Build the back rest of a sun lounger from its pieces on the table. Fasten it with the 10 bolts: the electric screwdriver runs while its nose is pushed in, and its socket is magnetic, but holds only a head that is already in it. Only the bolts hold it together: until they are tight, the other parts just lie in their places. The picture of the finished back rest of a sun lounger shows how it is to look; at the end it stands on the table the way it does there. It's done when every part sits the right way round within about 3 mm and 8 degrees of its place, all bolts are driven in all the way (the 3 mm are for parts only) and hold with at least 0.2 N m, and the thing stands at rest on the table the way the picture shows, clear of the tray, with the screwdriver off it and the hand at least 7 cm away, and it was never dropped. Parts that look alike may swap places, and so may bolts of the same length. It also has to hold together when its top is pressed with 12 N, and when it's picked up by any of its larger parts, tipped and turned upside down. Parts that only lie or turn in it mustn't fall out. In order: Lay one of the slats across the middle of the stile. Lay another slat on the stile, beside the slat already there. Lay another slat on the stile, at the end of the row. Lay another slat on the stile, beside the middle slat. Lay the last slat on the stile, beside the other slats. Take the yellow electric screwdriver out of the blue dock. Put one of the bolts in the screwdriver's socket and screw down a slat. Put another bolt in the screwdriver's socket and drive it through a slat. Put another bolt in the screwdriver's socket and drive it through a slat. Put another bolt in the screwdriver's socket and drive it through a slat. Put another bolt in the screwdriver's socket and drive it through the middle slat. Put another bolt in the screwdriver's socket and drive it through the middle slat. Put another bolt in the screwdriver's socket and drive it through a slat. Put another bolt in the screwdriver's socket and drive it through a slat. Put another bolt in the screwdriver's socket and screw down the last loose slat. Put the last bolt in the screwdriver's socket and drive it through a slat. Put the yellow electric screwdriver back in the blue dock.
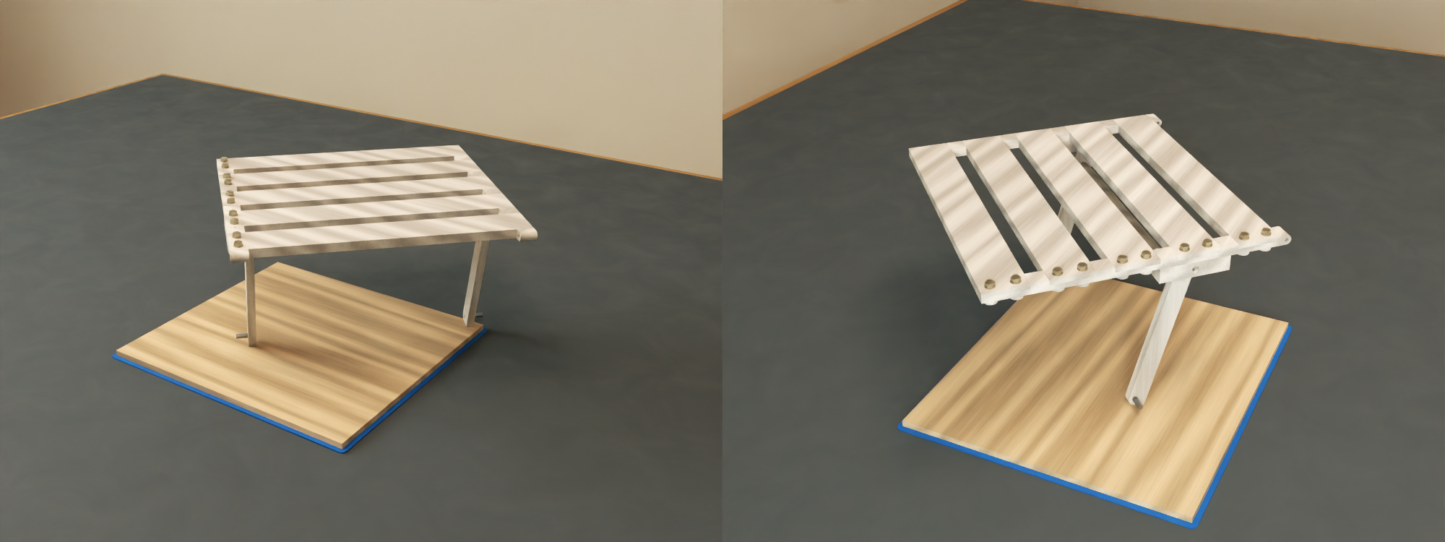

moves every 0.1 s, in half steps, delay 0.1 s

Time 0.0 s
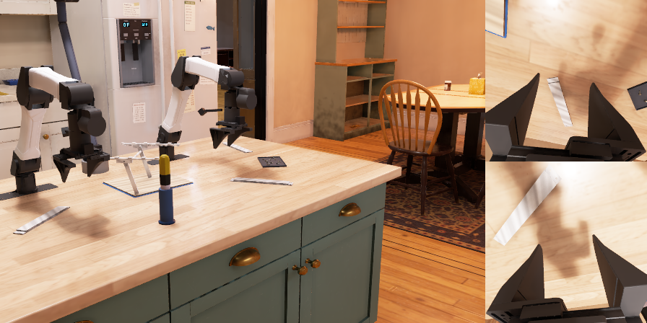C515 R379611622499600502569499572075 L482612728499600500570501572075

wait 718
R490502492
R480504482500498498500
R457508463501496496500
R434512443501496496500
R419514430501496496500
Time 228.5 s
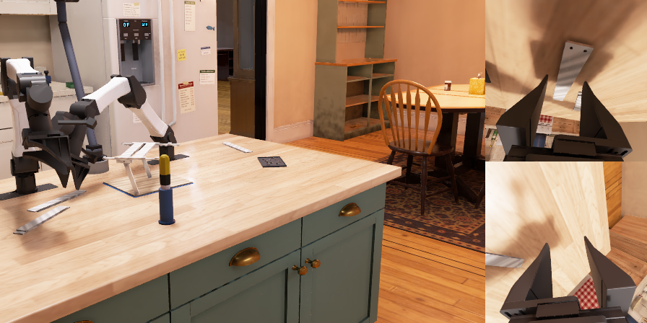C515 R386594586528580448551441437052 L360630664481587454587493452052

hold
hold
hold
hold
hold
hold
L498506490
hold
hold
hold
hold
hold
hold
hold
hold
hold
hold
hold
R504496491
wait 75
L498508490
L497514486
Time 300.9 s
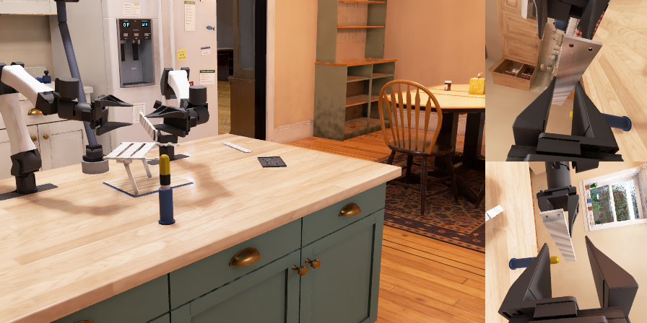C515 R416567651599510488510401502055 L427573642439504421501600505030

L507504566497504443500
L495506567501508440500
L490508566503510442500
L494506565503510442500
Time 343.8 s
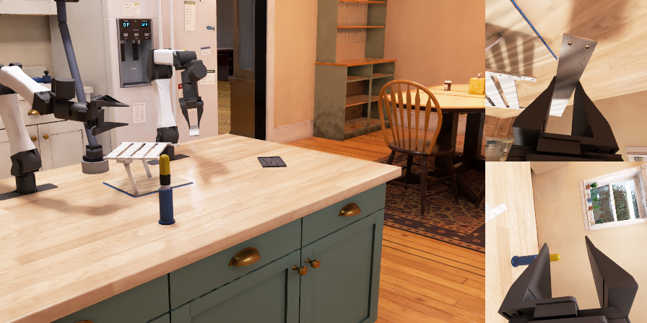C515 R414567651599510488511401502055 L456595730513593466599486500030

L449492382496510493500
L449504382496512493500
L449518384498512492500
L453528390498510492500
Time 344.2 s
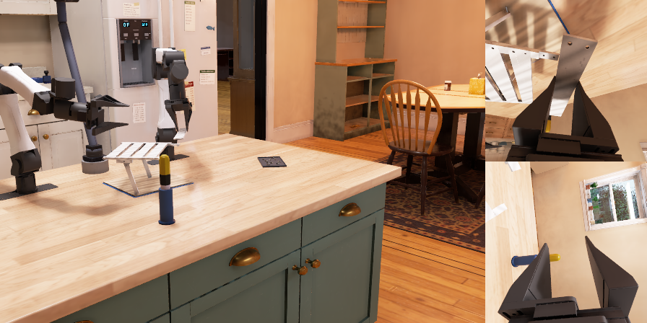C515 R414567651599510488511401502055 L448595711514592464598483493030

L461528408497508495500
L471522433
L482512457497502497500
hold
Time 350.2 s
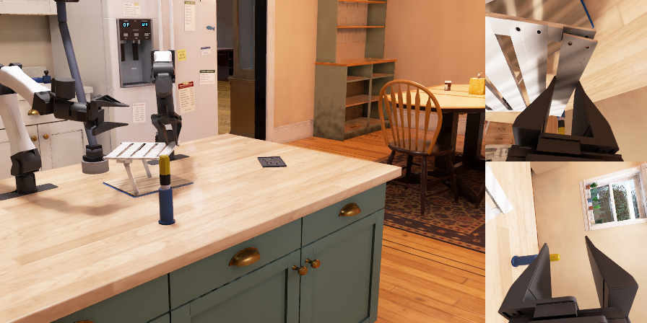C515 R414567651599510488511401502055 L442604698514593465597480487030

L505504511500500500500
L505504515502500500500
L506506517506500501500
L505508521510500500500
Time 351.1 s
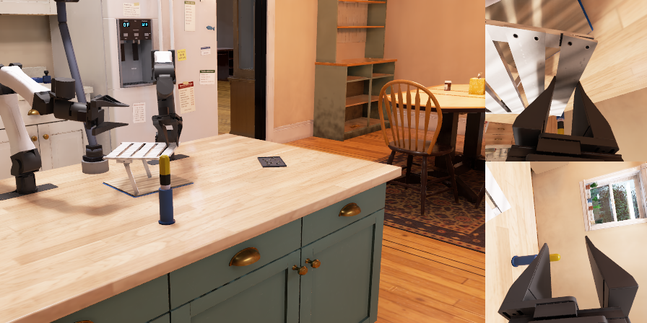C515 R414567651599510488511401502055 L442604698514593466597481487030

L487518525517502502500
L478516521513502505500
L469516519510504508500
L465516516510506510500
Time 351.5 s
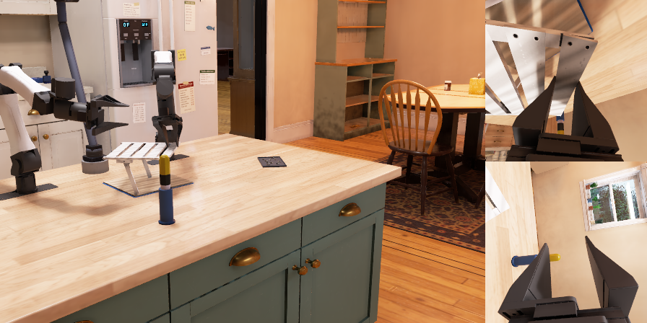C515 R414567651599510488511401502055 L441605698513593466597481487030

L467516516510506510500
L467516516511506514500
L471516517513506520500
L469518515512506526500
L469518515513506530500
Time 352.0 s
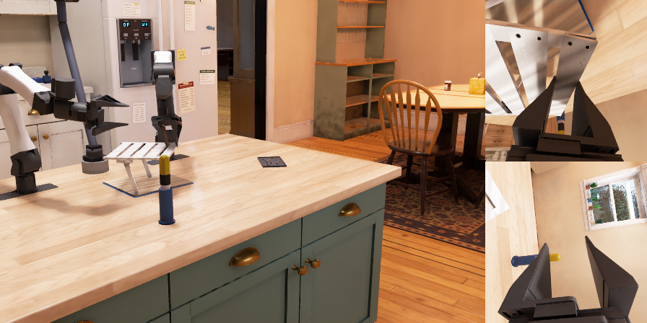C515 R414567651599510488511401502055 L441605698513593466597482486030

L469518515513506532500
L471518515513504532500
L477518515514504524500
L487518517511502514500
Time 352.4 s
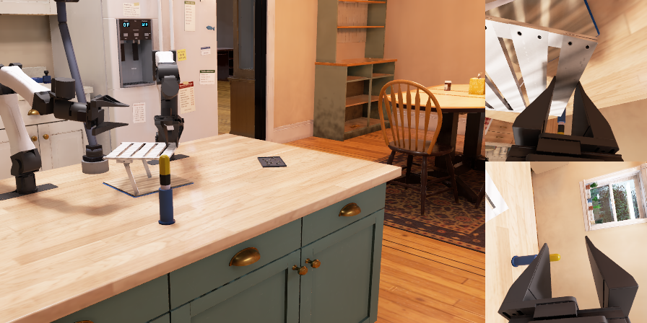C515 R414567651599510488511401502055 L440605698503595468599492486030

L494518518512502506500
L496520517511502504500
L498520517511502502500
L496520517
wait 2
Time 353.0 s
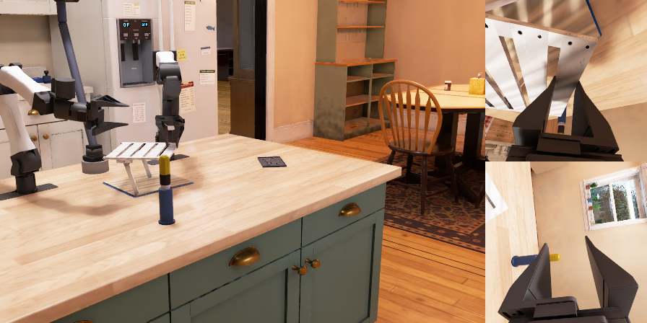C515 R414567651599510488511401502055 L441605698502595468599493487030

hold
hold
hold
hold
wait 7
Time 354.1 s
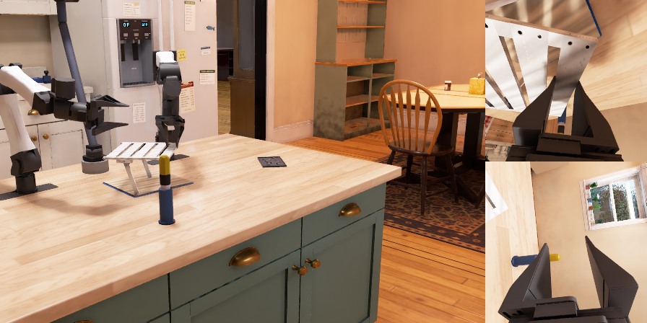C515 R414568651599511488511401502055 L441605698502595468599493487030

hold
hold
hold
hold
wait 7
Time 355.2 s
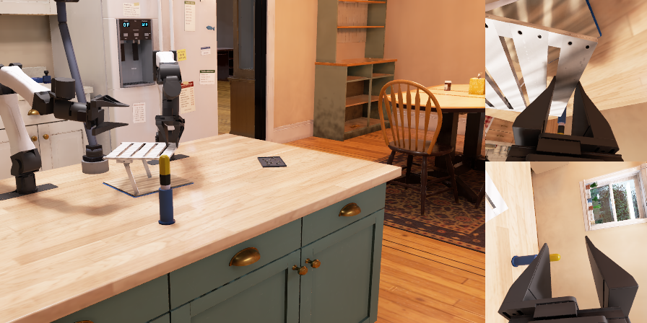C515 R414568651599511488511401502055 L441605698502595468599493487030

hold
hold
hold
hold
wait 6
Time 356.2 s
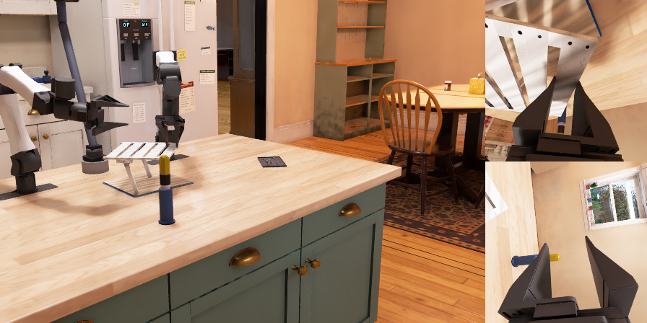C515 R414568651599511488511401502055 L441605698502595468599493487030

hold
hold
hold
hold
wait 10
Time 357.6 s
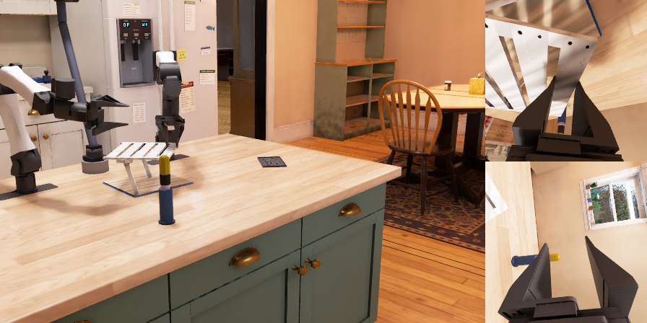C515 R414568651599511488511401502055 L441605698502595468599494487030

hold
hold
hold
hold
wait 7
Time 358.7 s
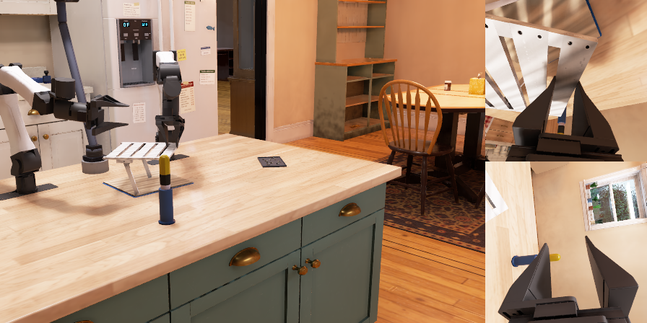C515 R414568651599511488511401502055 L441605698502595468599494487030

hold
hold
hold
hold
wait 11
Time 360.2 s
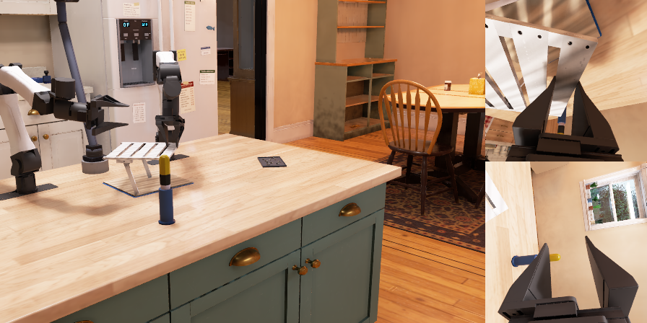C515 R414568651599511488511401502055 L441605698502595468599494487030

hold
hold
hold
hold
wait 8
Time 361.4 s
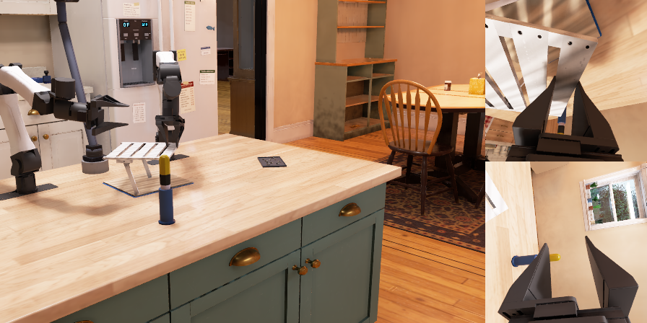C515 R414568651599511488511401502055 L441605698502595468599494487030

hold
hold
hold
hold
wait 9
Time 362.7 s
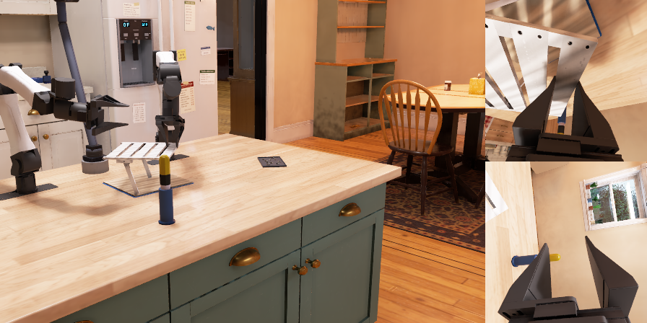C515 R414568651599511488511401502055 L441605698502595468599494487030

hold
hold
hold
hold
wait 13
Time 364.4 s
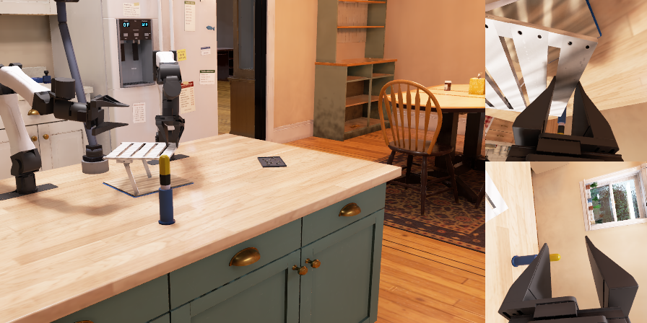C515 R414568651599511488511401502055 L441605698502595468599494487030

hold
hold
hold
hold
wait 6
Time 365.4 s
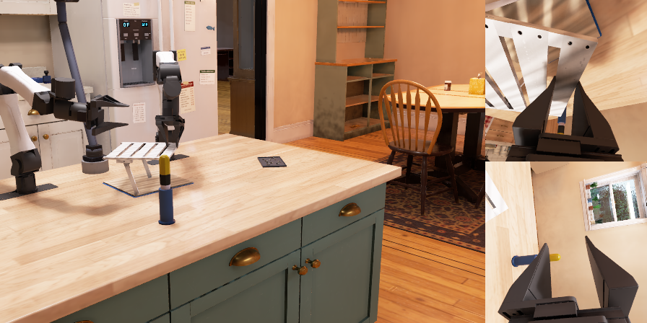C515 R414568651599511488511401502055 L441605698502595468599494487030

hold
hold
hold
hold
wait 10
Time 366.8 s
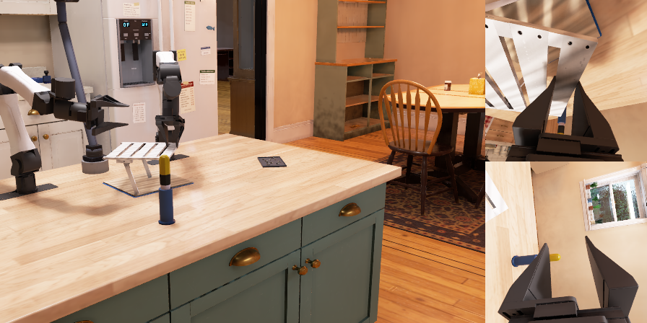C515 R414568651599511488511401502055 L441605698502595468599494487030

hold
R498502500
R504502491492500500500 L495518515
R510502481484500500500 L495516513509502502500
R519508467469498501500 L496514511507502503500
R525514457460498503500 L498510509507502503515
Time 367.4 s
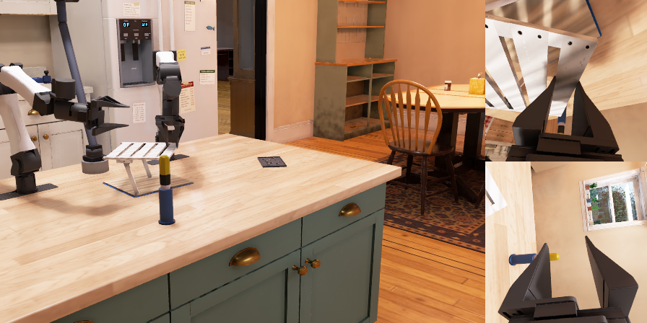C515 R415569650599510488511401507055 L441605698502595468599494486030

R525520449449498503500 L495510505504502501506
R524522443444496504507 L495508505
R525524439442496505500
R527526439440496505500 L493504506
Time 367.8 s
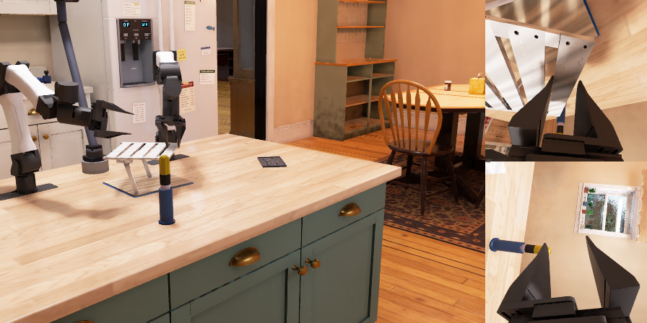C515 R419574640599510486515409538062 L441605698503595468599492487036

R527530439440498505500 L495490503503502503500
R525532439442498507500 L496474499500500502500
R523532439442496507500 L511458502498494500500
R525528439442496507500 L529456512500484500500
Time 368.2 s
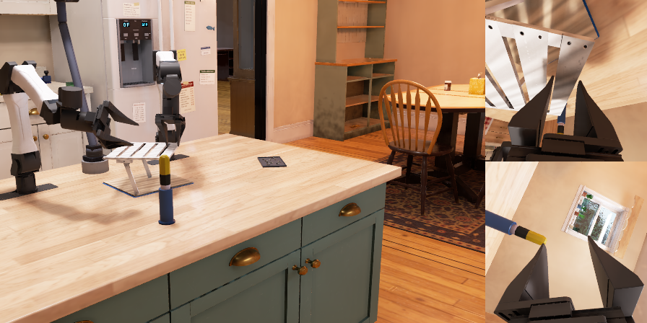C515 R423581631598510485518428567062 L442602699503595469599493487036

R526528441442496505500 L552470531503470503500
R526528443442496505500 L575486551507456505500
R528528442442496507500 L593500559507446505500
R530528442442496507500 L601510559507440505500
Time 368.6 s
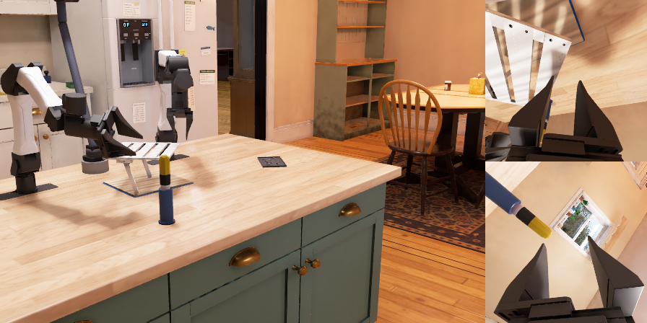C515 R426586623598509484519451585062 L450600705506596473600495505036

R534528443442496507500 L604522561509438504500
R539530444444494504500 L603536565512438506500
R542530448446494504500 L599546568512438506500
R545526455448494506500 L598548570512438508475
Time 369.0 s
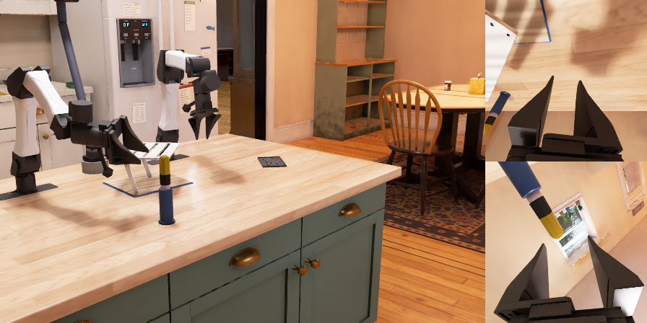C515 R432591614598508484518482597062 L468602714513597479592496539036

R539520463456496504500 L598540570509438504500
R531512473468498503500 L601534567507438503500
R521506485480498500500 L604536569504436501500
L606540570504436501500
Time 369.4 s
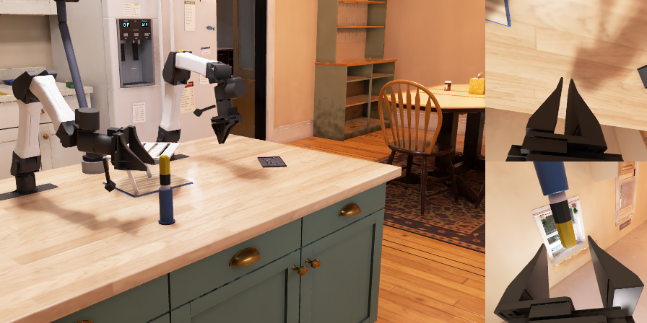C515 R437595608598508484516505599062 L484608726516598488572496569011

R512498497 L610542568504438501500
L609542566504438499500
L607544566503438497500
R508498498 L602546571503438497500
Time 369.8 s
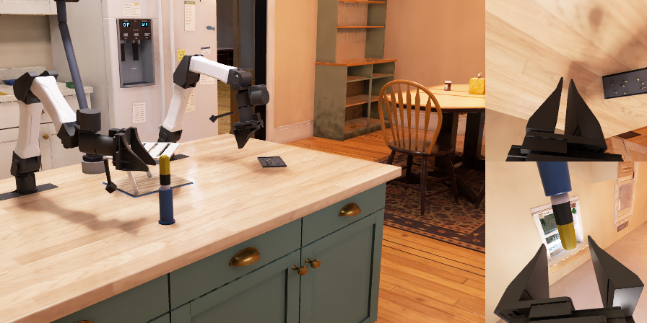C515 R438596608598507484516507599062 L501615737518598497543495590011

L600546572503438497500
L596546571502438498500
L597548568501438496500
L597550566501438496500
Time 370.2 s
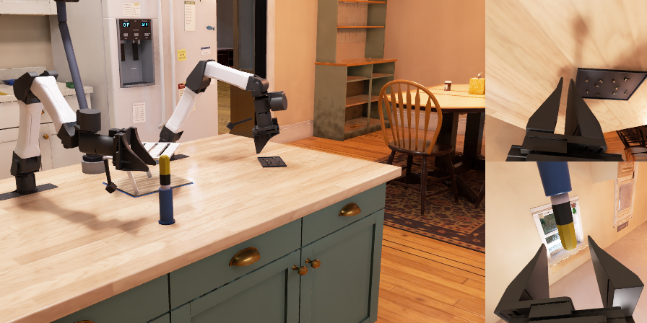C515 R438595608598507484516507598062 L517623749518598505508494599011

L593552567501440494500
L586550565501444494500
L568542558501454496500
L552532548501466496500
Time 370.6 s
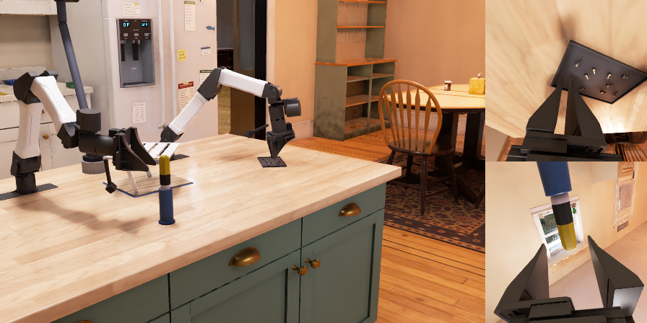C515 R438595608598507484516507598062 L532631760519598511474494596011

L530520532502478500500
hold
hold
hold
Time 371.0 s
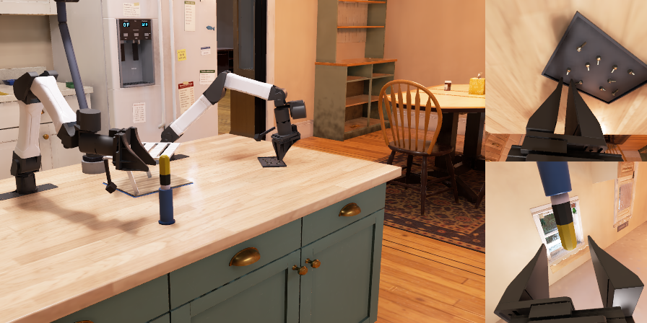C515 R438595608598507484516508599062 L537633764519597513463495593011

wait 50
R516502498
R529506500500500500500
R543510501
R553512498502500502500
